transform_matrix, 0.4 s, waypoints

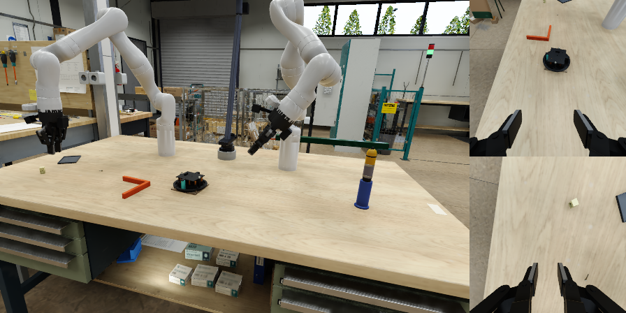R 538 -534 139, 2 -6 -100, -97 -22 0, 30. L 471 236 200, 0 -61 -79, -100 0 0, 76. Camera 1278 377 410, -93 -24 -29, -26 96 3
right matrix: 0.223 -0.975 0.016 0.538 -0.973 -0.224 -0.057 -0.534 0.059 -0.002 -0.998 0.139; gripper: 0.030
left matrix: 0.003 -1.000 0.000 0.471 -0.790 -0.002 -0.613 0.236 0.613 0.002 -0.790 0.200; gripper: 0.076

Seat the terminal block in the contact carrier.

right matrix: -0.218 -0.976 -0.002 0.522 -0.975 0.218 -0.037 -0.587 0.036 -0.006 -0.999 0.133
